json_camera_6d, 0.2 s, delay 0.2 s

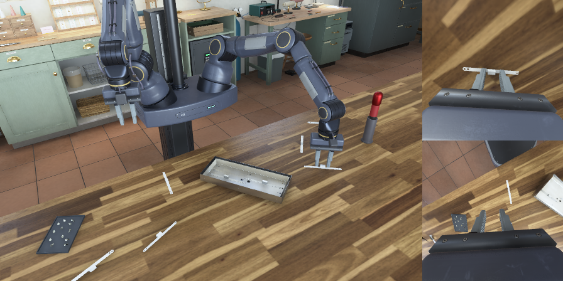R -275 -68 1021, 5 84 53, 99 -13 10, 31. L 426 86 1173, 5 85 53, -98 -7 21, 30. Base. Camera 742, -6 -85 -53
{"right": {"position": [-0.275, -0.068, 1.021], "rotation": [-0.155, -0.520, 0.840, 0.987, -0.127, 0.103], "gripper": 0.031}, "left": {"position": [0.426, 0.086, 1.173], "rotation": [-0.210, 0.526, -0.824, -0.976, -0.066, 0.207], "gripper": 0.030}, "base": [0.000, 0.000, 0.000]}

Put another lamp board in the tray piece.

{"right": {"position": [-0.275, -0.067, 1.020], "rotation": [-0.155, -0.520, 0.840, 0.986, -0.127, 0.103], "gripper": 0.031}, "left": {"position": [0.430, 0.091, 1.178], "rotation": [-0.210, 0.526, -0.824, -0.976, -0.065, 0.207], "gripper": 0.030}, "base": [0.000, 0.000, 0.000]}
